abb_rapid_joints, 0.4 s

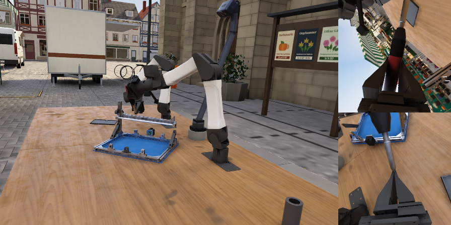R joints -38 -4 138 67 46 69, 264 -273 90, 23 71 -67, 91 -40 -11, 2. L joints 60 12 108 -16 94 41, 322 -181 208, 55 -81 -23, 55 55 -63, 31. Camera 655 1112 408, -39 -90 -21, -92 39 5
T_ROB_R: MoveAbsJ [-38.5,-4.2,138.4,66.9,45.9,69.5], vmax, fine, tool0;
T_ROB_R: g_MoveTo 2.4;
T_ROB_L: MoveAbsJ [59.5,11.6,107.9,-16.4,93.7,41.4], vmax, fine, tool0;
T_ROB_L: g_MoveTo 31.0;

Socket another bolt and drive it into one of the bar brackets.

T_ROB_R: MoveAbsJ [-36.0,-7.4,136.9,67.4,50.2,74.3], vmax, fine, tool0;
T_ROB_R: g_MoveTo 0.0;
T_ROB_L: g_MoveTo 21.0;
